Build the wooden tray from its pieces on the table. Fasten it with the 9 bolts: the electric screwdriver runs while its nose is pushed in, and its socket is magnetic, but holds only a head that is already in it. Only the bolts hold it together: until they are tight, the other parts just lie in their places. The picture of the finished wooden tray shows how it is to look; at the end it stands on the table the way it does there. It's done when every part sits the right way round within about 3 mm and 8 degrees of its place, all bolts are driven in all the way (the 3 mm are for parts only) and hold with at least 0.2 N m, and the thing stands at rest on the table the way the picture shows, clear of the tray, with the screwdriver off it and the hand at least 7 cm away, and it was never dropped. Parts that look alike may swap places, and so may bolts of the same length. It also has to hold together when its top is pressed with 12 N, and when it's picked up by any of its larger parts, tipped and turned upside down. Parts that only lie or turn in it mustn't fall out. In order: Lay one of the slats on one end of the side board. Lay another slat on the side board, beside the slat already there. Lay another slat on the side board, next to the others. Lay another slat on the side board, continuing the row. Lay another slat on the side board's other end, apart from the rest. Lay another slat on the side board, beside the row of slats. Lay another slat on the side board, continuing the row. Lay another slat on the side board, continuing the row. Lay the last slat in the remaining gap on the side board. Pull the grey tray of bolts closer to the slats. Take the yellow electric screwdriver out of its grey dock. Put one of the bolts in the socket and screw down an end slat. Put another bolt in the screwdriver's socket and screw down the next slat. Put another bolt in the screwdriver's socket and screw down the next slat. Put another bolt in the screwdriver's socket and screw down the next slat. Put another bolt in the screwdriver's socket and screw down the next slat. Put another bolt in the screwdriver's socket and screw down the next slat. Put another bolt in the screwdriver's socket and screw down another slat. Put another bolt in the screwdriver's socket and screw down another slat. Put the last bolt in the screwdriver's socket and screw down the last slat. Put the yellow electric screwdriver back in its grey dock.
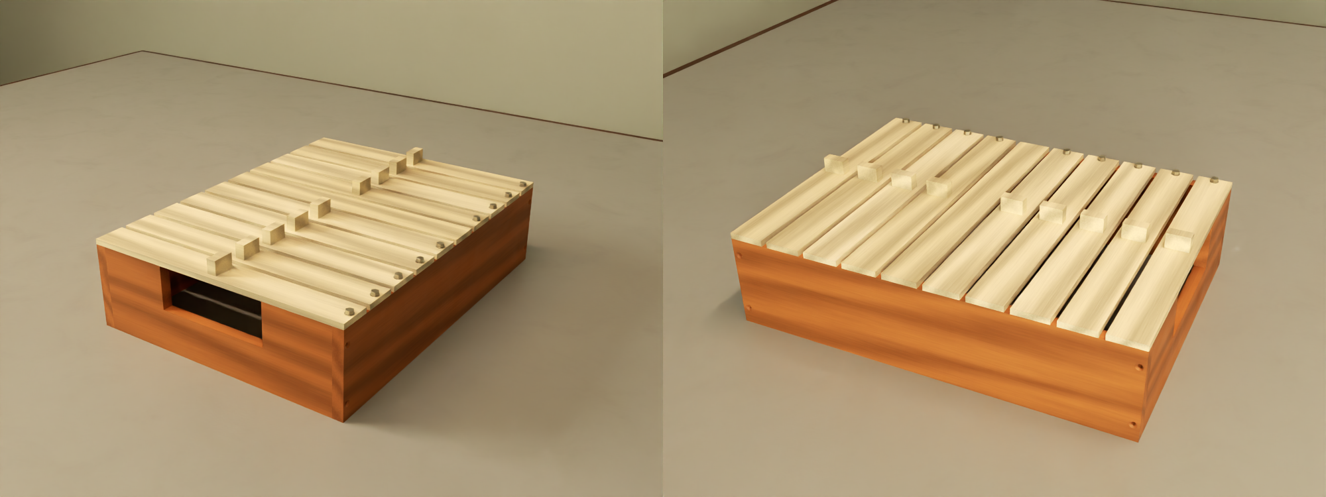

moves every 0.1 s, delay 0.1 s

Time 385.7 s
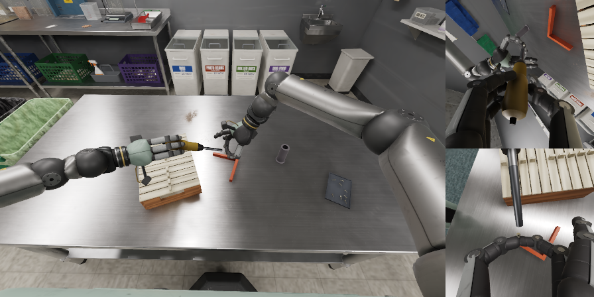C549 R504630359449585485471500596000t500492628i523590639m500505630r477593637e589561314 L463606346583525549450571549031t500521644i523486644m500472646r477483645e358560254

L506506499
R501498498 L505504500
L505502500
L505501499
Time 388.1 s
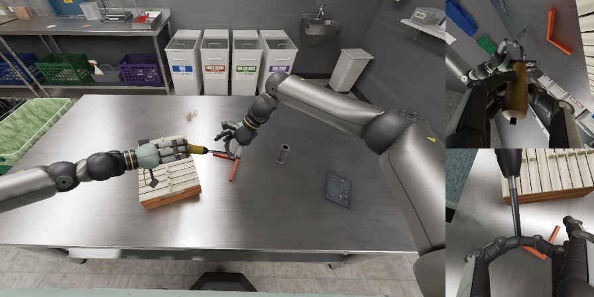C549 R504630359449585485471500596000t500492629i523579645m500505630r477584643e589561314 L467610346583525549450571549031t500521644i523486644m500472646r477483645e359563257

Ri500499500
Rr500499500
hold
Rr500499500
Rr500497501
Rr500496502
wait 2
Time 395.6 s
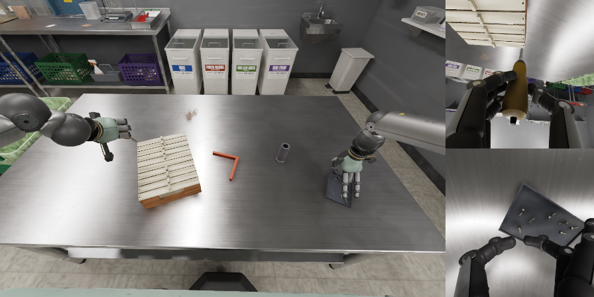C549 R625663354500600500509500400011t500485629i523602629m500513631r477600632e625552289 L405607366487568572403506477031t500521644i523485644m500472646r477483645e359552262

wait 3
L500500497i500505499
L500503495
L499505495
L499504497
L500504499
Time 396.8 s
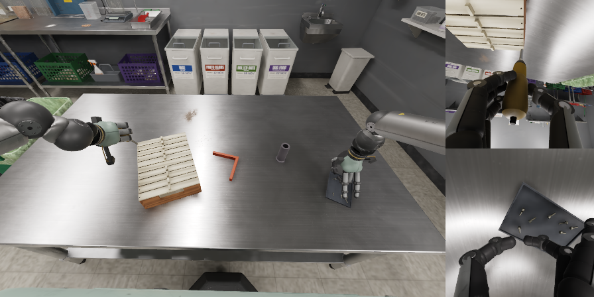C549 R625663354500600500509500400011t500485629i523602629m500513631r477600632e625552289 L404611365487568572403506477031t500521644i523486644m500472646r477483645e359553262

hold
L501500499
L501500500
L500500500
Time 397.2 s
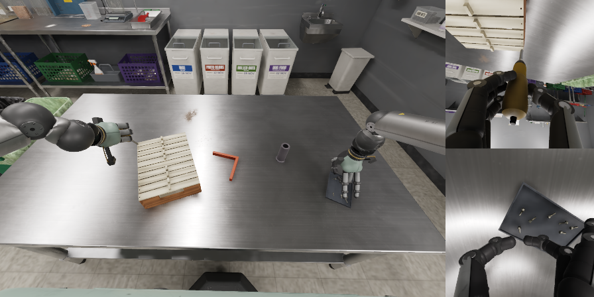C549 R625663354500600500509500400011t500485629i523602629m500513631r477600632e625552289 L404612366487568572403506477031t500521644i523486644m500472646r477483645e359554262

L500500500
hold
hold
hold
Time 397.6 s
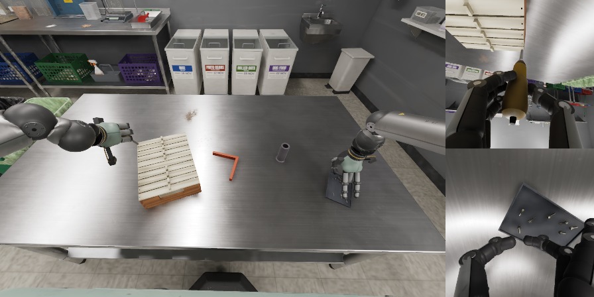C549 R625663354500600500509500400011t500485629i523602629m500513631r477600632e625552290 L404612366487568572403506477031t500520644i523486644m500472646r477483645e359554262

hold
hold
Li500505498
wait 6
L499499502499500500500
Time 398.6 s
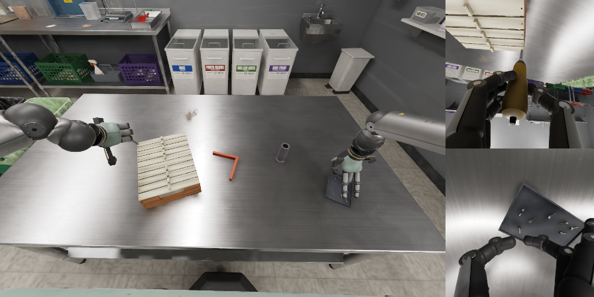C549 R625663354500600500509500400011t500485629i523602629m500513631r477600632e625552290 L404612366487568572403506477031t500520644i523486644m500472646r477483645e359554262

L498495512493500500500
L496490522487500498500
L495488527484499497500
L493490528483499496500
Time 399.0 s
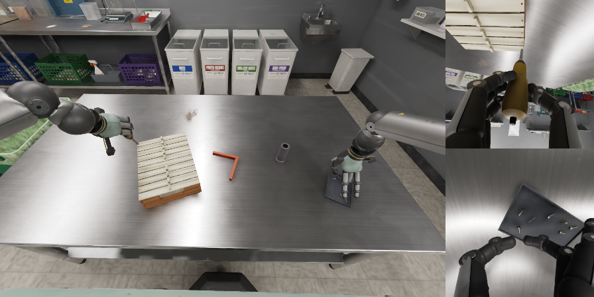C549 R625663354500600501509501400011t500485629i523602629m500513631r477600632e625552290 L403609374489579560403505476031t500520644i523486644m500472646r477483645e364552274

L493492528483500496500e526485543
L492494528483500496500e530479544
Re498501502 L492496528483500496500e537477545
L494497524485500496500
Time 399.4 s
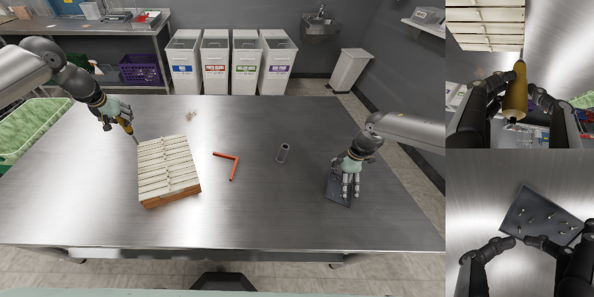C549 R625664354500600501509501400011t500485629i523602629m500513631r477600632e625552290 L400608385495592538403505475031t500520644i523486644m500472646r477483645e376545291

L496497513492499498500r500509497
hold
hold
L499498498501500500500
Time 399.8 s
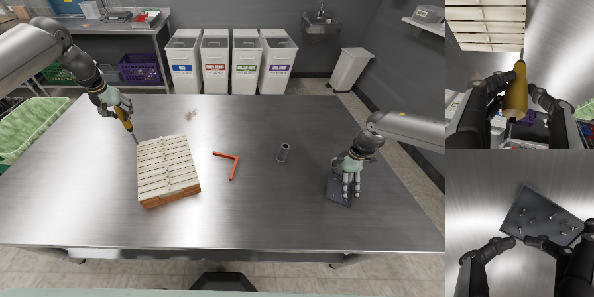C549 R625663354500600500509500400011t500485629i523602629m500513631r477600632e625552289 L399606389496595530403505474031t500520644i523486644m500472646r477483645e382542297

hold
hold
L500499499
hold
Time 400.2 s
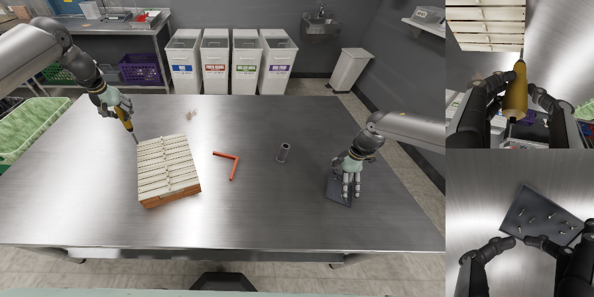C549 R625663354500600500509500400011t500485629i523602629m500513631r477600632e625552289 L399606389497595530403505474031t500520644i523486644m500472646r477483645e382542297

hold
hold
hold
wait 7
Le503496502
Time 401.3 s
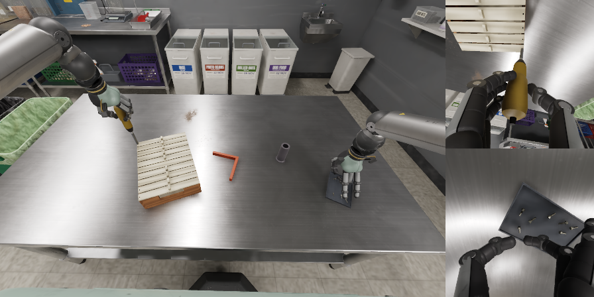C549 R625663354500600500509500400011t500485629i523602629m500513631r477600632e625552289 L399606389497595530403505474031t500520644i523486644m500472646r477483645e382542297

L500501499
L500504499
L499506499e502498502
L499507499
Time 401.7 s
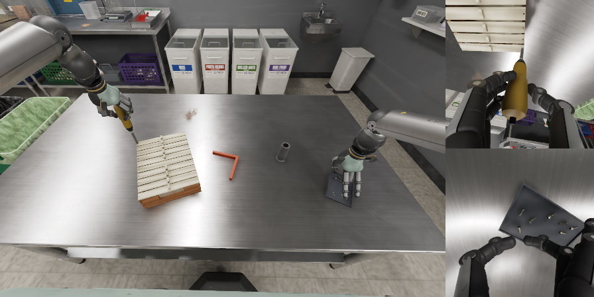C549 R625661354500600501509501400011t500485629i523602629m500513631r477600632e625551289 L399606389497595531404505474031t500520644i523486644m500472646r477483645e382539297

Le502497502
hold
Lt500474488e502497502
L498505499
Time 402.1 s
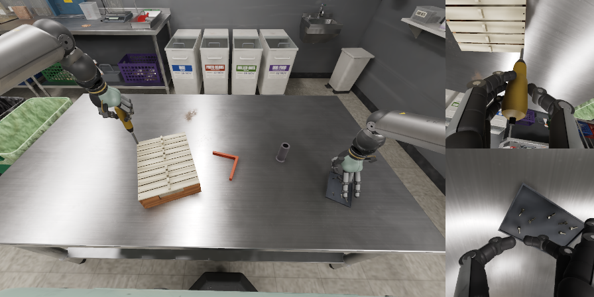C549 R625662354500600500509500400011t500485629i523602629m500513631r477600632e625552289 L399607389497595531404505474031t500520644i523486644m500472646r477483645e382538297

Le502497502
L499505498
Li500505499e503497502
Le503497502
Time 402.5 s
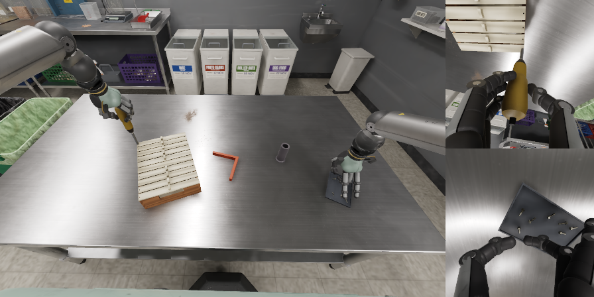C549 R625663354500600501509501400011t500485629i523602629m500513631r477600632e625552289 L399608389497595531404505474031t500520644i523486644m500472646r477483645e382537297

hold
Lm500529489e503497502
hold
Le503497503
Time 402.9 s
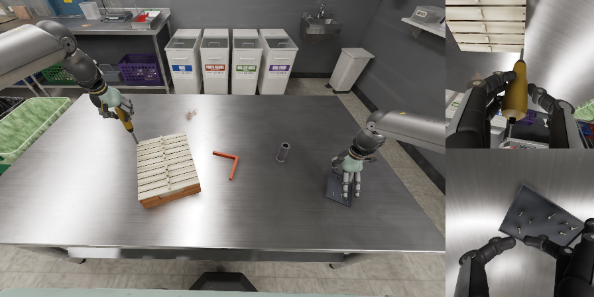C549 R625662354500600501509501400011t500485629i523602629m500513631r477600632e625551289 L399607389497595531404505474031t500520644i523485644m500472646r477483645e382534296

hold
hold
L499505499
hold
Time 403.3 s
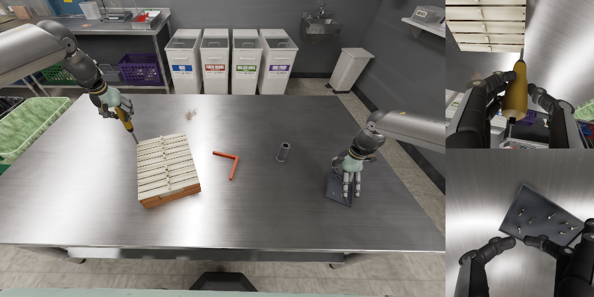C549 R625662354500600501509501400011t500485629i523602629m500513631r477600632e625551289 L399607389497595531404505474031t500520644i523485644m500472646r477483645e382534296

Lr500510496
hold
hold
hold
